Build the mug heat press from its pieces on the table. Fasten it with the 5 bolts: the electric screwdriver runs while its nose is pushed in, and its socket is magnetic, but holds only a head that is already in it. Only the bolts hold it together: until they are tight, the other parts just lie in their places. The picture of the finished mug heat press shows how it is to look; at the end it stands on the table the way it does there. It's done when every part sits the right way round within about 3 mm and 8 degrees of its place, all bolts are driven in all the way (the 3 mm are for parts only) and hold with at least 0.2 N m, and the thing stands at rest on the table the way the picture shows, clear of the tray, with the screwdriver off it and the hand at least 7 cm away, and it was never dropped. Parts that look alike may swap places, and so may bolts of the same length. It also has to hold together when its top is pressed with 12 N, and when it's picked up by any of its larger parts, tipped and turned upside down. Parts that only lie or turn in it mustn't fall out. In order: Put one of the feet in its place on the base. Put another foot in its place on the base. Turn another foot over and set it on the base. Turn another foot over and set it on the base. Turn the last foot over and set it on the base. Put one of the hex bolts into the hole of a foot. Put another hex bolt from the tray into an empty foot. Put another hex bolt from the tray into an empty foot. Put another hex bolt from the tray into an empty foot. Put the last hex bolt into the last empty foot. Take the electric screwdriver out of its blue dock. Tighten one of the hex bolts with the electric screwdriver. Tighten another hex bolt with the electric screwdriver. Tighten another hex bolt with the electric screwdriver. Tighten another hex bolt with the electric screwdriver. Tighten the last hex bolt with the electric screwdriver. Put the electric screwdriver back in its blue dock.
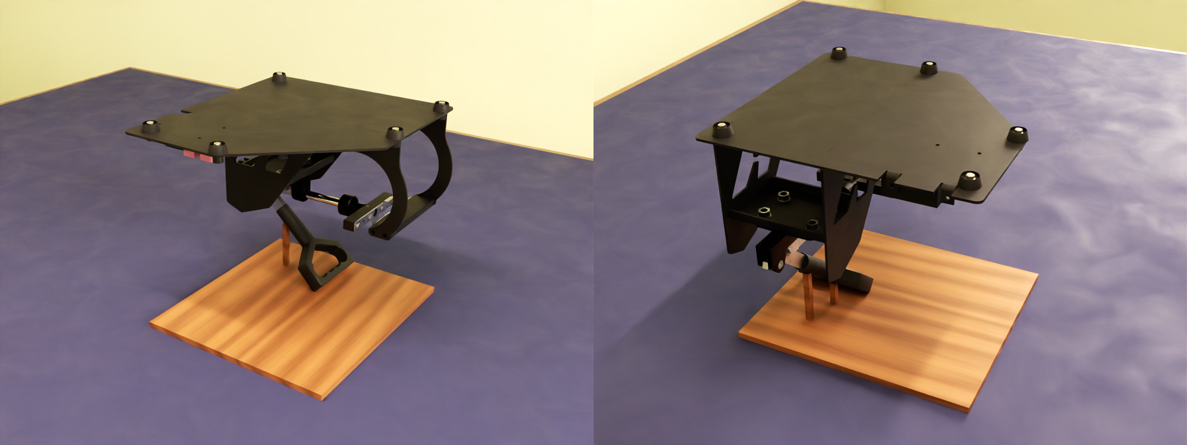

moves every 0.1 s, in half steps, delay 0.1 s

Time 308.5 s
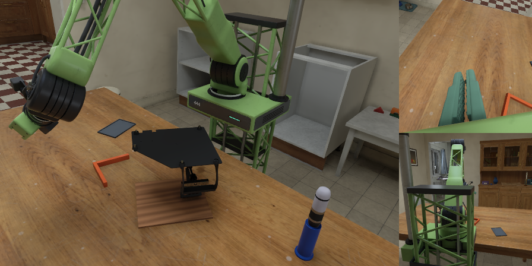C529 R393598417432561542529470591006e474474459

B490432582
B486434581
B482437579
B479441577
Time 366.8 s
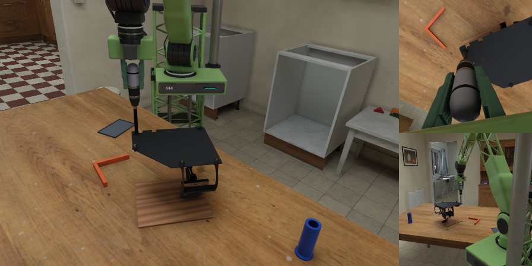C529 R458578446500600499600501510032e470446538

hold
hold
hold
R502496499
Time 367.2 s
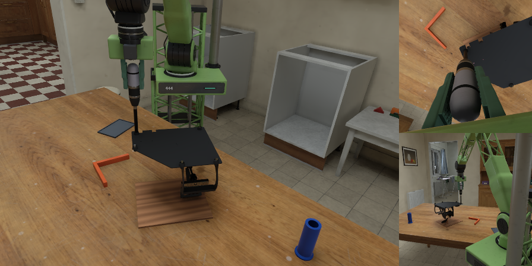C529 R458578446500600499600501510032e470446538

R501486497
R501476485501500497500
R502466465503500497500
R501476440504500499500
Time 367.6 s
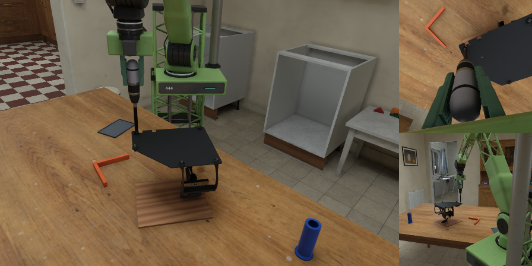C529 R459573442501600501599499510032e470447537

R503490422506500498500
R502496418506500498500
R504498428504500499500
R505500445502500499500
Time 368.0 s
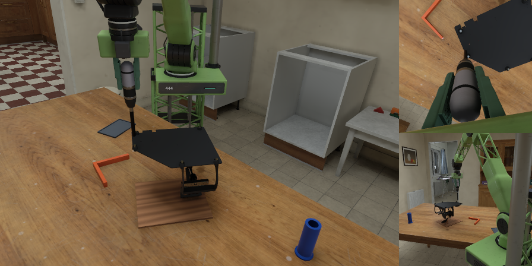C529 R459572426502600505599498510032e469456524

R505504462501500497500
R504508482
R502510495
hold
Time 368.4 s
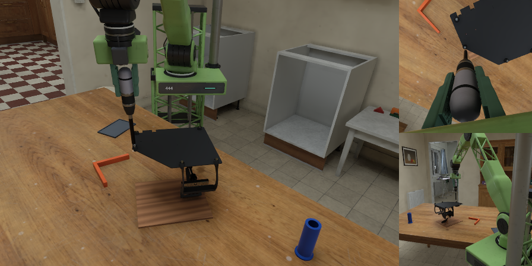C529 R460574420503600505599496510032e469459519

hold
R498498501
hold
hold
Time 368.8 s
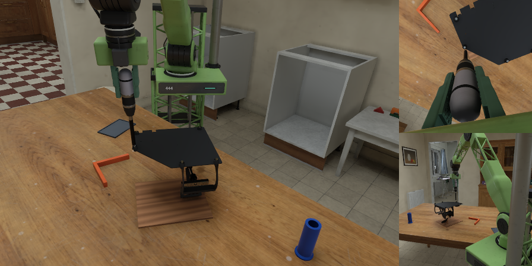C529 R460574420503600505599496510032e469459519

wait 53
R501498502
R500500506
R500502511
R498504511
R499504509
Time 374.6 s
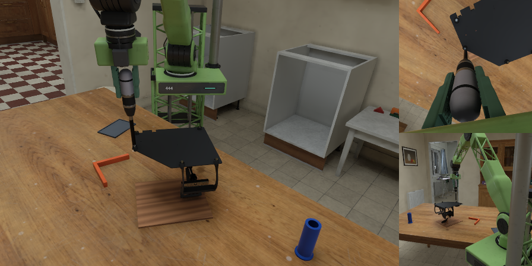C529 R460575422503600505599496510032e469459520

R500506504
R501506502
R501504502
R501504502
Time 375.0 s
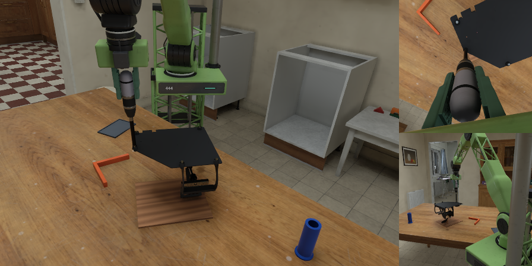C529 R460576423503600505599496510032e469459520

R500508500
R499510498
R500510500
R500510500
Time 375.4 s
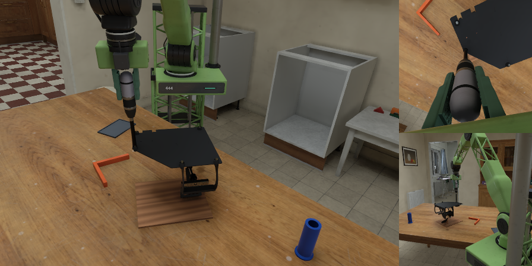C529 R460577423503600506599496510032e469459520

hold
R499504498
R499500498
R499500498
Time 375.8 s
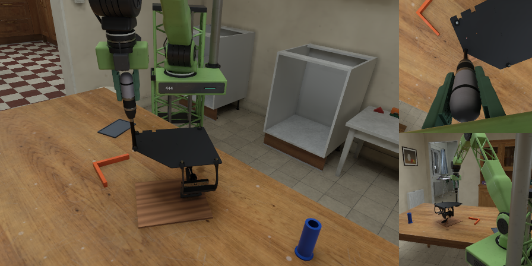C529 R460577423503600506599496510032e469459519

hold
hold
hold
hold
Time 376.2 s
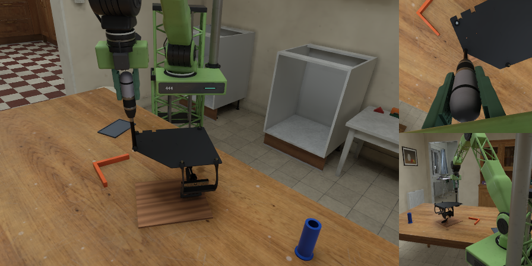C529 R460577423503600506599496510032e469459520

hold
R499504498
R500508500
R500510500
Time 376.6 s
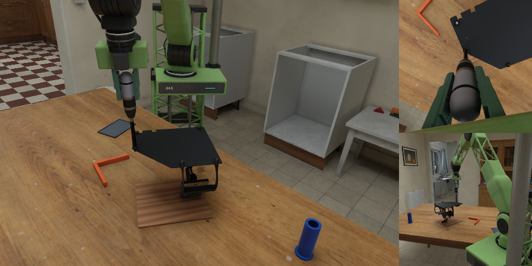C529 R460577423503600506599496510032e469459519

hold
hold
R499504498
R499500498
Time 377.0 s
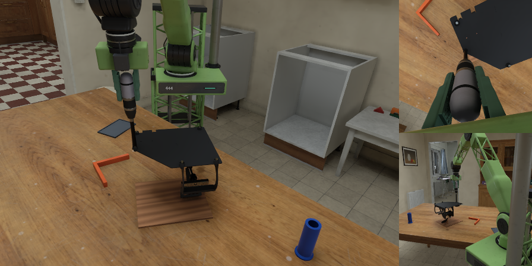C529 R460577423503600506599496510032e469459519

R499498498
hold
hold
hold
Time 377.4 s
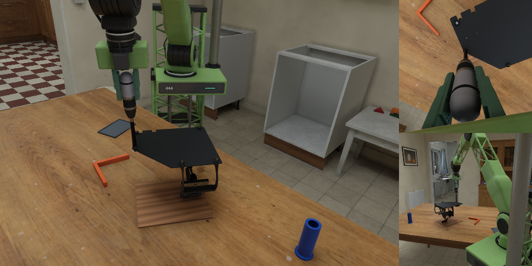C529 R460577423503600506599496510032e469459520

hold
hold
R501500504494500502500
R505500507491500505500
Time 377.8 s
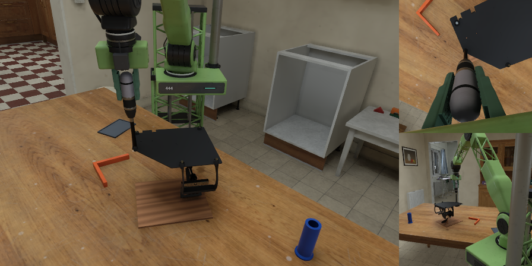C529 R460577423503600505599496510032e469458520

R506498511489500506500
R505500509491500505500
R502502506
R500506500
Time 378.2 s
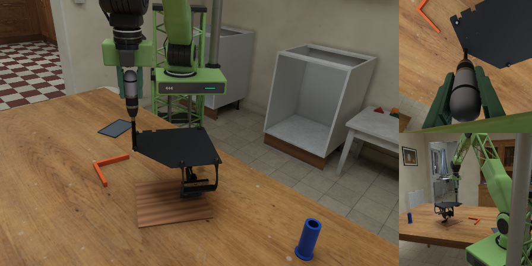C529 R461577425499600499600501510032e471455524

R499510498
R499512498498500501500
hold
R499508498
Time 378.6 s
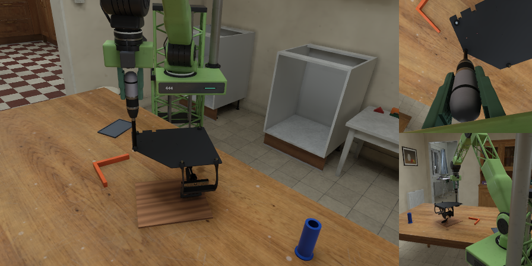C529 R461578425499600499600501510032e471455524

hold
hold
hold
hold
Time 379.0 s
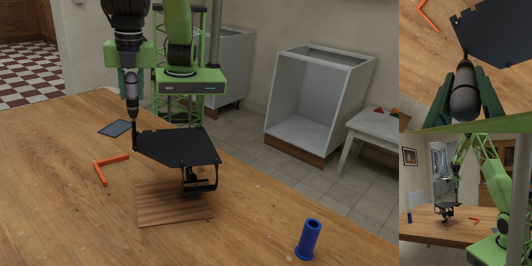C529 R461578425499600499600501510032e471455524

hold
hold
R499508498
hold
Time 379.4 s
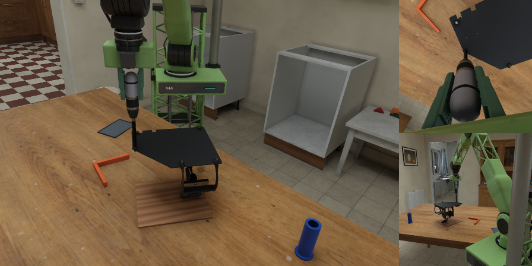C529 R461578425499600499600501510032e471455524

hold
hold
hold
R499508498
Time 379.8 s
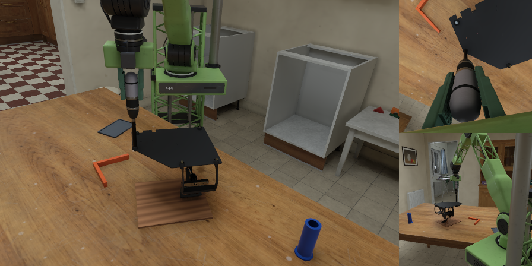C529 R461578425499600499600501510032e471455524

hold
hold
hold
hold
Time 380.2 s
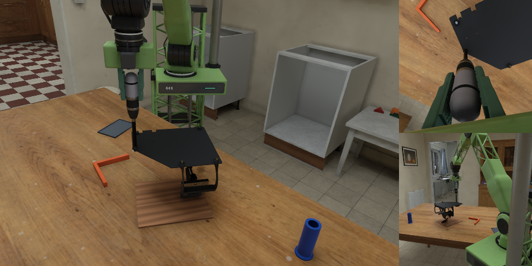C529 R461578425499600499600501510032e471455524

R499508498
hold
hold
hold
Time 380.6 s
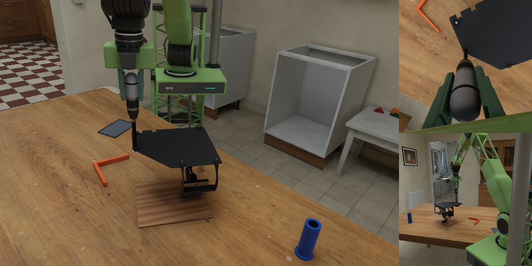C529 R461578425499600499600501510032e471455524

R499508496
hold
hold
hold
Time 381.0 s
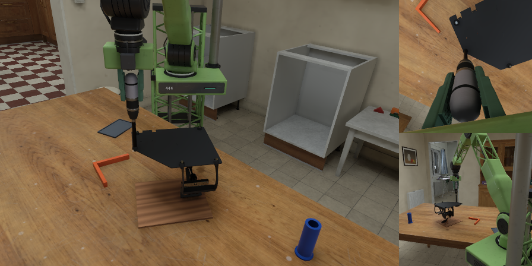C529 R461579425499600499600501510032e471456523

hold
R499508498
hold
hold
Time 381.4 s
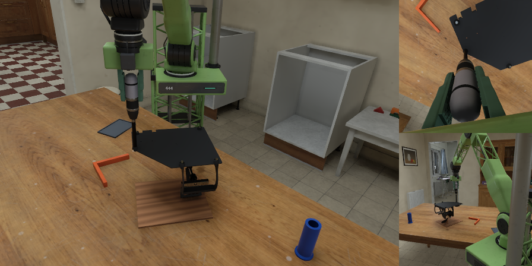C529 R461579425499600499599501510032e471456524

hold
hold
hold
R499508498
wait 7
R499500498
R499490498
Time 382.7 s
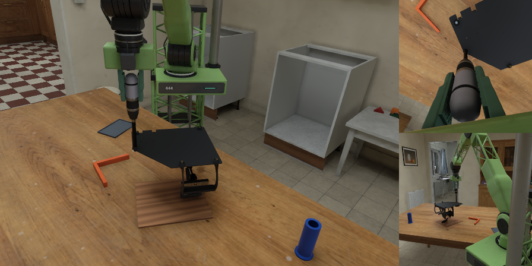C529 R461579425499600499600501510031e471455524

R504480499500506500500
R511474496499514498500
R519474493497524499500
R520488491497532499500
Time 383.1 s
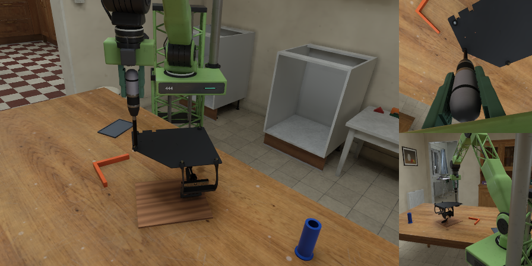C529 R463574425500600499600500502032e472454525

R526498488497534499500
R527498488495534498500
R529498487495534498500
R529498487497534499500
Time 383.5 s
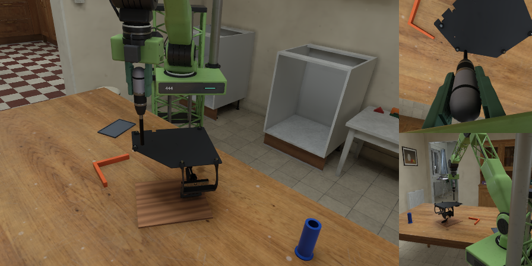C529 R468574422500600497598500480032e474454525

R531498486497534499500
R532496488496534500500
R530496489495534498500
R527498488497534497500
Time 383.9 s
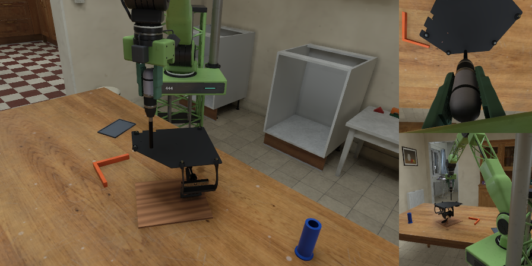C529 R475573419499600494588498452032e478455524

R527498488497534497500
R530498489497534499500
R530498489496534500500
R529500487495534498500
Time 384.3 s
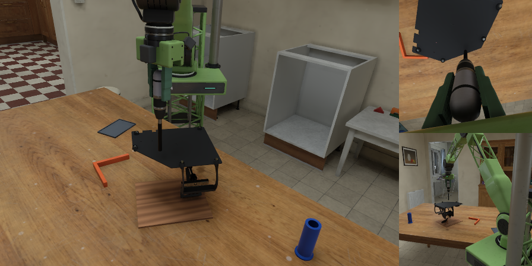C529 R482573416498600492572496431032e482455523

R529498487497534497500
R529498487497534497500
R527498488497534499500
R524496489496534500500
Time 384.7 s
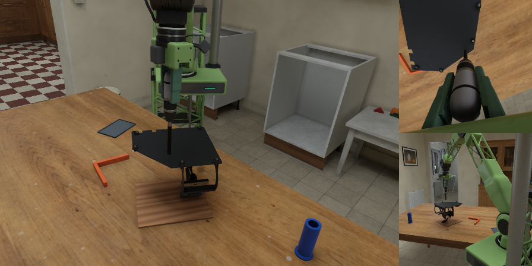C529 R488574414498599490551493415032e485456522

R522498490495532498500
R521500492497528497500
R515504494499520498500
R509506497500510500500
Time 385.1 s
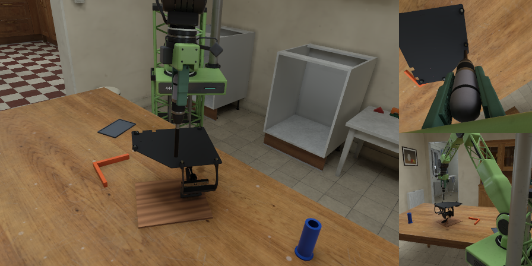C529 R493574411496599488531490405032e488457521

R504504499498504501500
hold
hold
hold
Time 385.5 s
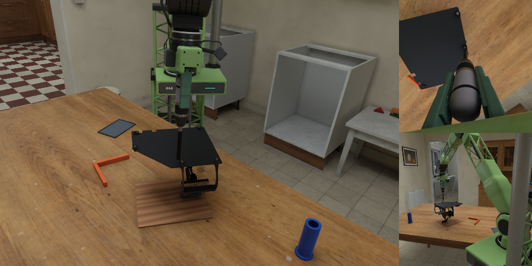C529 R494575411496599488528489404032e488457521

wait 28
R503500501
R507500502
R510500503
R510500505
